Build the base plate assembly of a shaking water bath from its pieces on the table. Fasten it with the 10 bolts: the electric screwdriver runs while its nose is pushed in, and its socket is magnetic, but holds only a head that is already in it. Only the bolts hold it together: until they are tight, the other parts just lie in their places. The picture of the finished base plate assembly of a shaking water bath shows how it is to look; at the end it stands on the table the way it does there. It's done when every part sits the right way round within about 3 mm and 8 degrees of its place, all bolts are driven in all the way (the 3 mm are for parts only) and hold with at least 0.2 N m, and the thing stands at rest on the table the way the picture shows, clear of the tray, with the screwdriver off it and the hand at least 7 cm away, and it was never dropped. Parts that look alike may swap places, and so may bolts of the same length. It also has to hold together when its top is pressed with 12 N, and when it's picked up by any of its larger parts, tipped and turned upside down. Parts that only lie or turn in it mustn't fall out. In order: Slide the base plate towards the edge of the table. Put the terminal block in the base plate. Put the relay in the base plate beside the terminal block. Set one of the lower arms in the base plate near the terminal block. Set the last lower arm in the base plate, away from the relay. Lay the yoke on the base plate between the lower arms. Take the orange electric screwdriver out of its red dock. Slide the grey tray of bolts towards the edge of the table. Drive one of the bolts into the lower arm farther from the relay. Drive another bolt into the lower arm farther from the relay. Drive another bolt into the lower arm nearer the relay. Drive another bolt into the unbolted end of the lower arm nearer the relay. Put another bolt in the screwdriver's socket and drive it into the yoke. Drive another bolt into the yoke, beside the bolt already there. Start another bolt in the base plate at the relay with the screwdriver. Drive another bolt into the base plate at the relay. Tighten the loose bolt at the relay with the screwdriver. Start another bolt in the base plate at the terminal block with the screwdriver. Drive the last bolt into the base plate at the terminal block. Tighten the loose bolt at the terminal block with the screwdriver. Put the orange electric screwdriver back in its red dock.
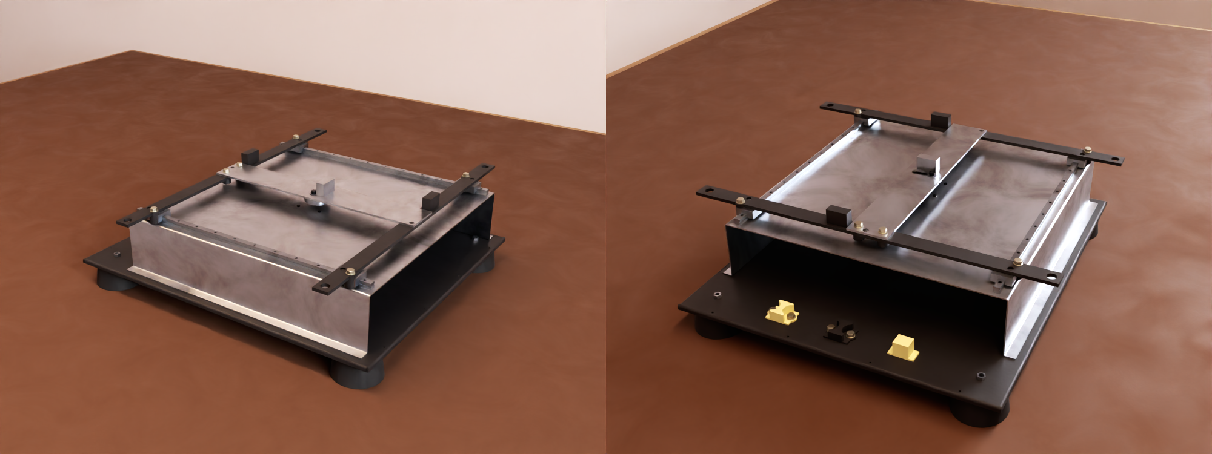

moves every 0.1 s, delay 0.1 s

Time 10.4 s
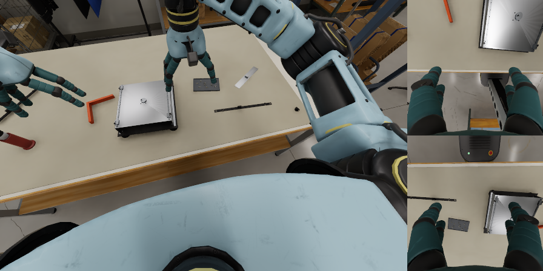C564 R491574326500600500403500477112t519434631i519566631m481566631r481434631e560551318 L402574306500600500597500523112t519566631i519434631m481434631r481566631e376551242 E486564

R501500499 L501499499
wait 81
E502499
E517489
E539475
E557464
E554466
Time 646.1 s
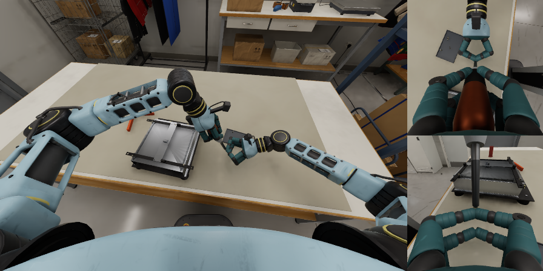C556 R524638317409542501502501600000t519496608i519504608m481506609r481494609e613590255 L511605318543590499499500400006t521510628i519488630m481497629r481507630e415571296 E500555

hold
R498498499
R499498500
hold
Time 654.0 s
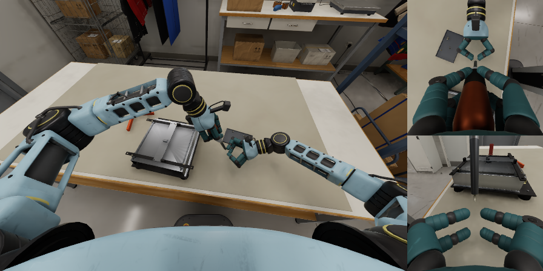C556 R525642317409541501502501600014t519485609i519515609m481515609r481485609e612591255 L510604318543590499499500400006t521510628i519488630m481497629r481507630e415570296 E500555

hold
hold
hold
hold
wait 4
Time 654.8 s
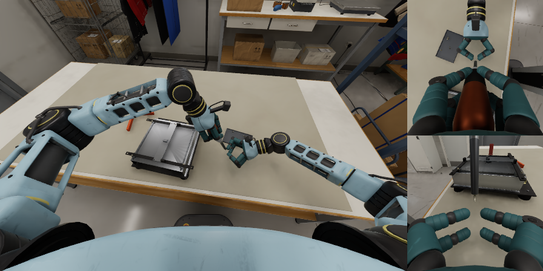C556 R525642317409541501502501600014t519485609i519515609m481515609r481485609e612591255 L510604318543590499499500400006t521510628i519488630m481497629r481507630e415570296 E500555

R500499499500500499500i500499500m500499500r500501500 L498497499
R501499499500500497500t500504498i500495497m500494497r500506497 L496493500
R503498499500500493500t500507495i500489493m500489492r500511492 L492488501
R507497498500500487500t500510493i500485490m500485489r500515489 L485483505500500502500
R512495498500500480500t500508495m500489492r500511492 L477480511500500504500
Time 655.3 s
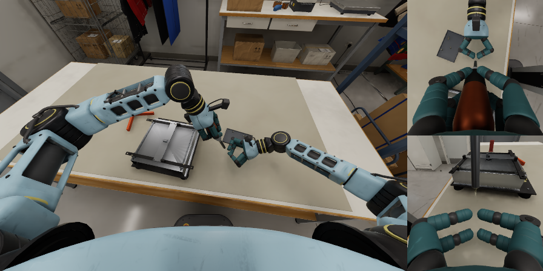C556 R526641317411546501502502600002t519490606i519509605m481508605r481492605e613590256 L509602319543590499499500400006t521510628i519488630m481497629r481507630e414570296 E500555

R516494498501499475500t500496505i500506506m500506506r500494506 L468480519500500507500e491482499
R517494499501499471500t500495505 L461483527501500509500
R517494500501500470500 L456491533501500511500
R517495504500502469500 L454497536501500512500
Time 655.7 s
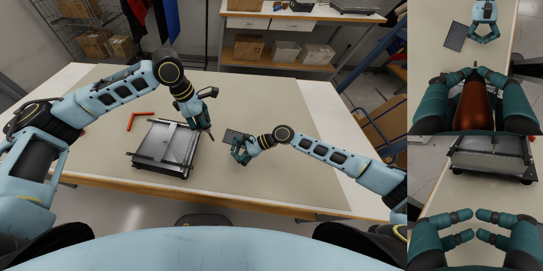C556 R532641317429570501501501600005t519489609i519510608m481510608r481490608e616582258 L498597326536593500499500400006t521510628i519488630m481497629r481507630e411565296 E500555

R516497509500505470500 L453500538501500512500
R516499518499509472500 L453499539501500512500
R516503529498515473500 L452499540501500513500
R517505540497521475500 L451498540501500513500
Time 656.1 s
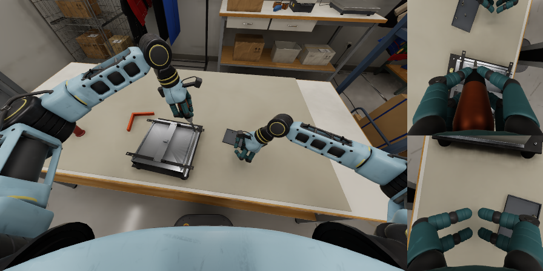C556 R539641321457590504509500600008t519488609i519512609m481512609r481488609e615578263 L482597340522597500499500400006t521510628i519488630m481497629r481507630e410562295 E500555

R517508546495525477500 L450499539501500513500
R516509547495526479500 L452501536501500512500
R513510545494525481500 L459505530501500510500
R510512539494522484500 L469508522501500508500
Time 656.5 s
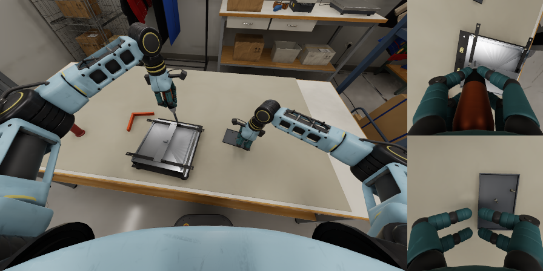C556 R546645337484598506537501593008t519488609i519512609m481512609r481488609e607580274 L465597353508600500498500400006t521510628i519488630m481497629r481507630e411558296 E500555

R507518530495518487500 L480511513501500506500
R504523521496513491500 L489510506
R502526511498508494500 L496508501
R500524504499504497500 L499504499e500499500
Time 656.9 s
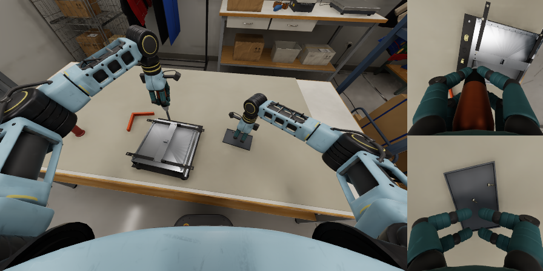C556 R549652348500600500556500583008t519488609i519512609m481512609r481488609e593583285 L458601358502600501498501400006t521510628i519488630m481497629r481507630e413558296 E500555

R500519499e492505503
R500512497
hold
R500502498
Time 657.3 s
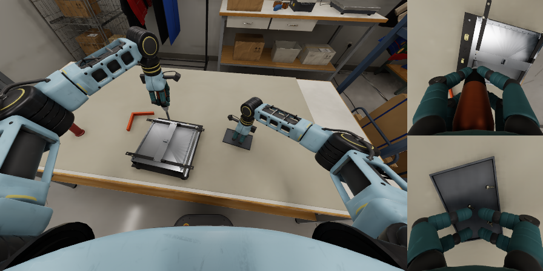C556 R550657348501600500557499582008t519488609i519512609m481512609r481488609e591584286 L458602358502600501498501400006t521510628i519488630m481497629r481507630e412556296 E500555

hold
hold
hold
hold
hold
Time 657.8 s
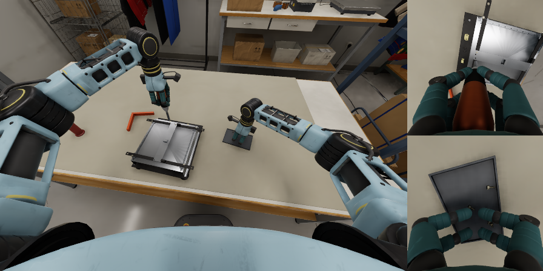C556 R550657348501600500557499582008t519488609i519512609m481512609r481488609e591584286 L458602358502600501498501400006t521510628i519488630m481497629r481507630e412556296 E500555

hold
hold
hold
hold
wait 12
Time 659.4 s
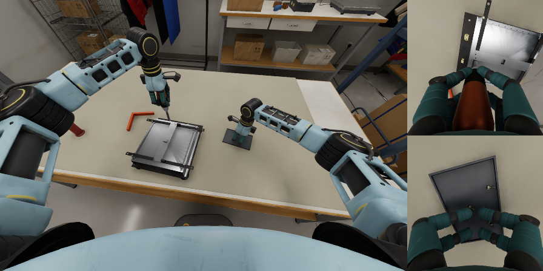C556 R550657348501600500557499582008t519488609i519512609m481512609r481488609e591584286 L458602358502600501498501400006t521510628i519488630m481497629r481507630e412556296 E500555

hold
L500499499
L502501498
L504504498
L505506498
L504506498
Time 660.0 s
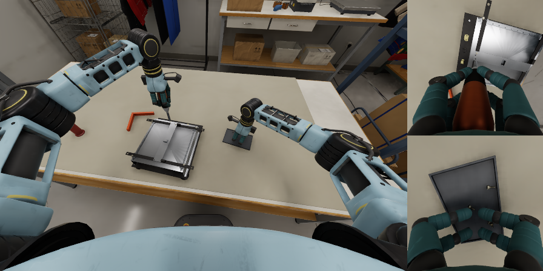C556 R550657348501600500557499582008t519488609i519512609m481512609r481488609e591584286 L459603358502600501498501400006t521510628i519488630m481497629r481507630e412557296 E500555

L502504498
L501503498
hold
L499500498
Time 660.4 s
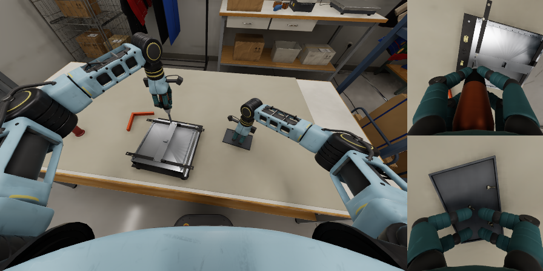C556 R550657348501600500557499582008t519488609i519512609m481512609r481488609e591584286 L460605358502600501498501400006t521510628i519488630m481497629r481507630e413558296 E500555

hold
L500499498
hold
hold
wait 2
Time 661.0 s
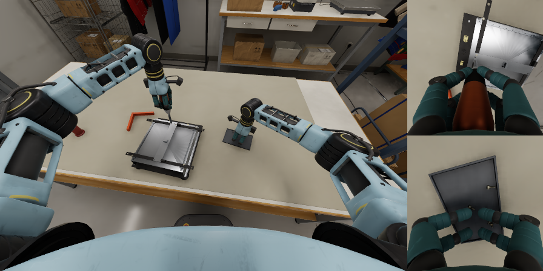C556 R550657348501600500557499582008t519488609i519512609m481512609r481488609e591584286 L460605358502600501498501400006t521510628i519488630m481497629r481507630e413558296 E500555

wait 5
L500499499
hold
L500501499
L500502499
L500503499
L500502499
L500501499
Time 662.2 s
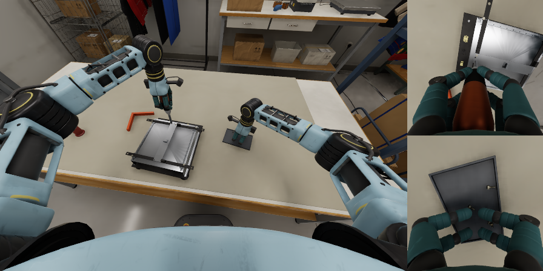C556 R550657348501600500557499582008t519488609i519512609m481512609r481488609e591584286 L460607358502600501498501400006t521510628i519488630m481497629r481507630e413559296 E500555

hold
L500499498
hold
hold
hold
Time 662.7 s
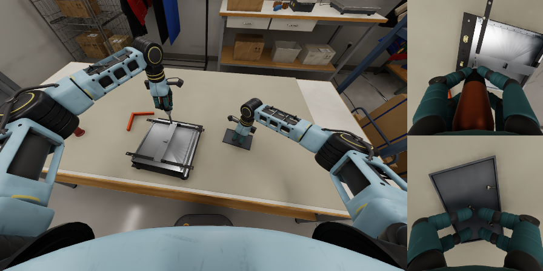C556 R550657348501600500557499582008t519488609i519512609m481512609r481488609e591584286 L460607358502600501498501400006t521510628i519488630m481497629r481507630e413559296 E500555

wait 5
L500500499
L500502499
L500504498
L500505498
hold
hold
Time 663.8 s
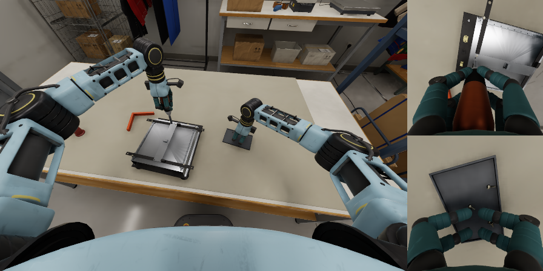C556 R550657348501600500557499582008t519488609i519512609m481512609r481488609e591584286 L460608358502600501498501400006t521510628i519488630m481497629r481507630e413559297 E500555

hold
hold
L500503498
hold
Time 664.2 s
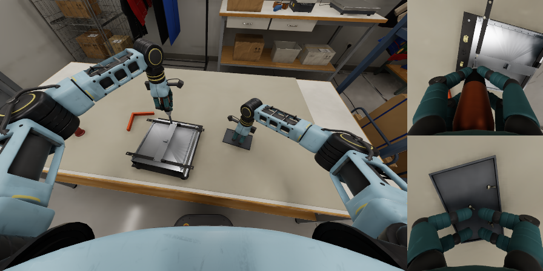C556 R549657348501600500557499582008t519488609i519512609m481512609r481488609e591584286 L460608359501600501498501400006t521510628i519488630m481497629r481507630e413560297 E500555

L500503499
hold
L500503499
L499503498
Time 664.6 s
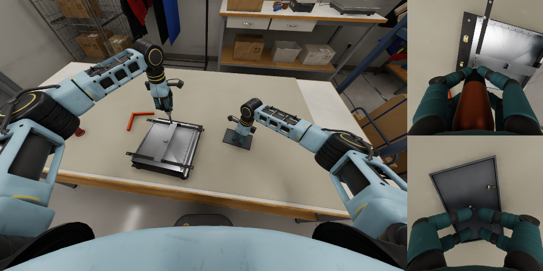C556 R550657348501600500557499582008t519488609i519512609m481512609r481488609e591584286 L460608359501600501498501400006t521510628i519488630m481497629r481507630e413560297 E500555

hold
L500503498
hold
hold
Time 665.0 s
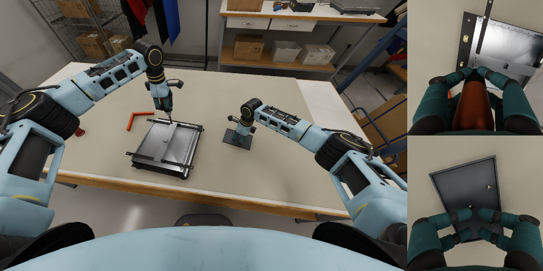C556 R550657348501600500557499582008t519488609i519512609m481512609r481488609e591584286 L460609359502600501498502400006t521510628i519488630m481497629r481507630e413560297 E500555

L500503499
hold
hold
L500503498
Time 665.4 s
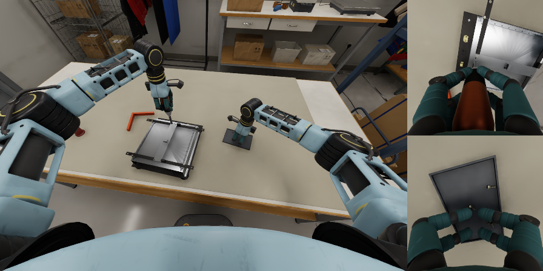C556 R550657348501600500557499582008t519488609i519512609m481512609r481488609e591584286 L460609359501600501498501400006t521510628i519488630m481497629r481507630e413560297 E500555

hold
hold
L500504499
hold
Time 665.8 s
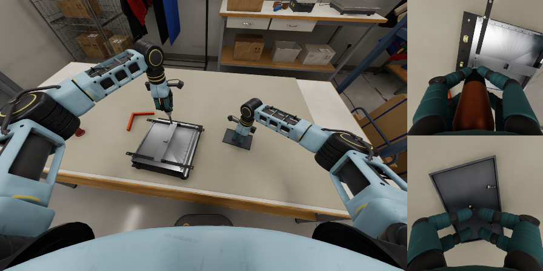C556 R550657348501600500557499582008t519488609i519512609m481512609r481488609e591584286 L460609359501600501498501400006t521510628i519488630m481497629r481507630e413560297 E500555

L500503498
hold
L500503498
hold
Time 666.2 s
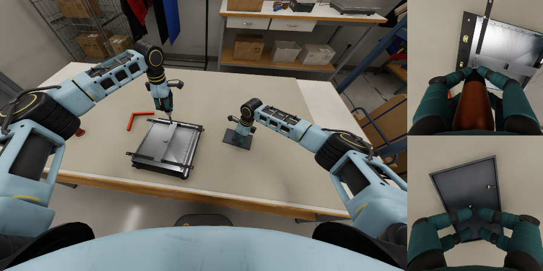C556 R550657348501600500557499582008t519488609i519512609m481512609r481488609e591584286 L460609359501600501498501400006t521510628i519488630m481497629r481507630e413560297 E500555

hold
L500503499
L500504499
hold
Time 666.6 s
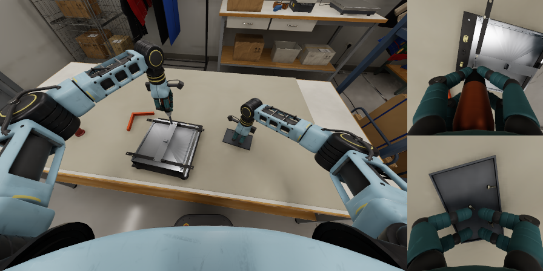C556 R550657348501600500557499582008t519488609i519512609m481512609r481488609e591584286 L460609359501600502498502400006t521510628i519488630m481497629r481507630e413560297 E500555

L500503498
hold
hold
hold
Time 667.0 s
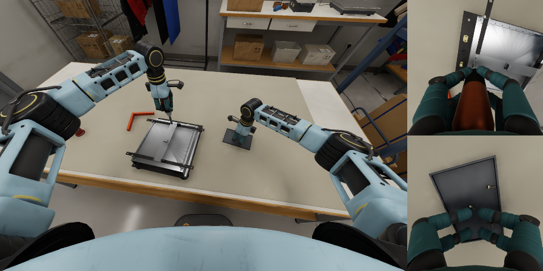C556 R550657348501600500557499582008t519488609i519512609m481512609r481488609e591584286 L460609359501600501499501400006t521510628i519488630m481498629r481507630e413560297 E500555

hold
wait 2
Le524561497
hold
L498505498499498499500
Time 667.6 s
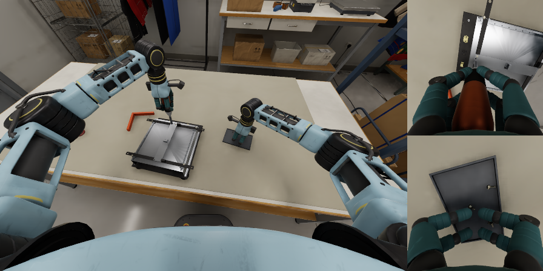C556 R550657348501600500557499582008t519488609i519512609m481512609r481488609e591584286 L461609359501600502496502400006t521510628i519488630m481498629r481507630e414563297 E500555

hold
hold
hold
L500501499
